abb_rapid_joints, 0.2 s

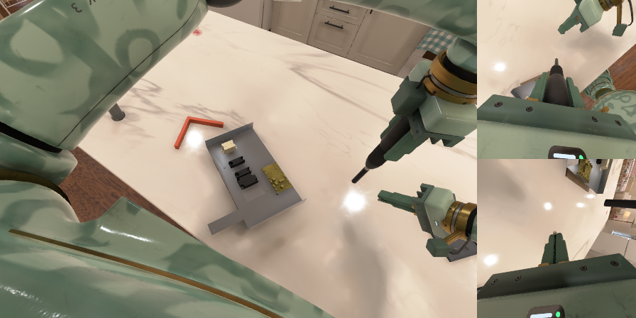R joints 14 25 -6 103 94 -92 51, 473 -184 103, 31 70 -65, 5 67 74, 2. L joints 112 -6 -101 74 139 -100 36, 446 -95 294, 0 1 -100, -96 -29 0, 34. Torso joints 338. Base. Head 28 58. Camera 127 32 600, 47 25 -85, 47 -88 0
T_ROB_R: MoveAbsJ [14.3,24.9,-5.6,103.2,94.1,-91.8,50.6], vmax, fine, tool0;
T_ROB_R: g_MoveTo 1.8;
T_ROB_L: MoveAbsJ [111.7,-6.5,-100.6,74.5,138.6,-100.0,35.7], vmax, fine, tool0;
T_ROB_L: g_MoveTo 34.1;
Set_torso [337.9];
Set_base [0.0,0.0,0.0];
Set_head [28.1,57.9];

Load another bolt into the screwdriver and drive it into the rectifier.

T_ROB_R: MoveAbsJ [10.8,22.8,-4.6,104.9,94.6,-86.6,68.6], vmax, fine, tool0;
T_ROB_R: g_MoveTo 0.0;
T_ROB_L: MoveAbsJ [111.8,-6.5,-100.6,74.5,138.7,-100.1,35.7], vmax, fine, tool0;
T_ROB_L: g_MoveTo 24.6;
Set_head [28.0,57.9];
